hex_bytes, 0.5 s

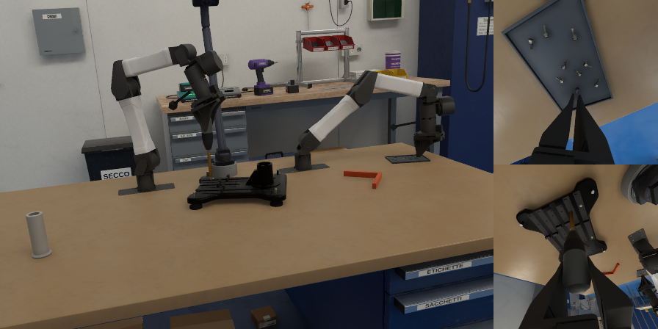R -151 265 1504, 37 92 -11, 28 0 96, 37. L 647 469 1753, 8 100 -5, 58 -1 81, 7. Camera 1251, -2 26 97, 100 6 0

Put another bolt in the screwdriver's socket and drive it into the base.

81A80384A7FD81C7F9A248127F88507F57F3801E68
